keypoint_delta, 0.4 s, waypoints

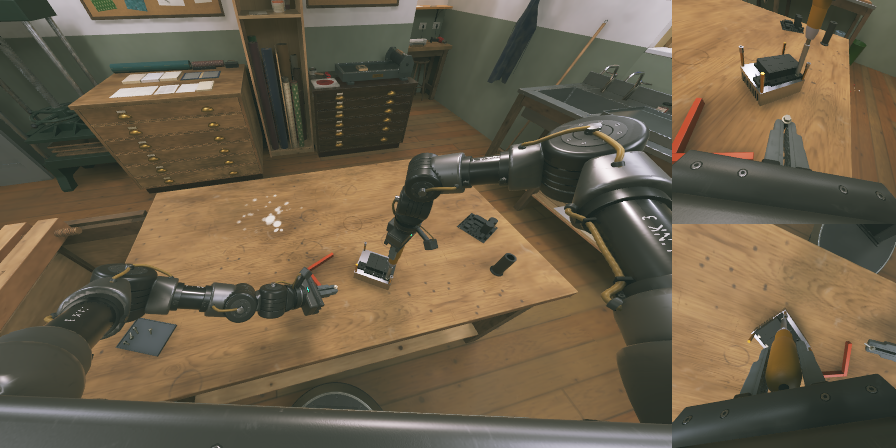R 187 579 400, -1 100 1, -69 0 -72, 34. L -11 692 326, 77 51 38, 45 0 -89, 4. Base. Camera 802, 0 75 66, 100 0 0

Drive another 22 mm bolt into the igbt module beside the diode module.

R494488496476501476523501525 L500500500498500504502500496
